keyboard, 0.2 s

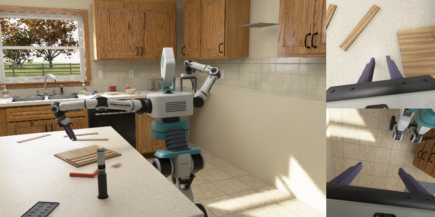R 227 282 2654, 0 100 0, -93 0 -37, 128. L -641 528 1985, 31 91 29, 70 0 -71, 40. Base. Camera 594, 0 16 99, 100 1 0

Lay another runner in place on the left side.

B 63 0 0.0
